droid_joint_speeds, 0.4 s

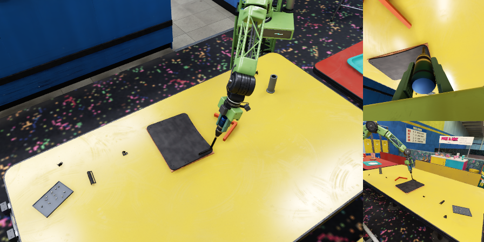R joints 4 53 76 -23 40 -116, 1076 -126 903, 21 -27 -94, 78 62 0, 36. Torso joints 630. Base. Camera 2024 -79 1971, -66 -16 -73, -20 98 -3

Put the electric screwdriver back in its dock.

[-0.02, -0.02, 0.09, -0.21, -0.11, 0.21, 0.99, 0.000, 0.000, 0.000, 0.000]
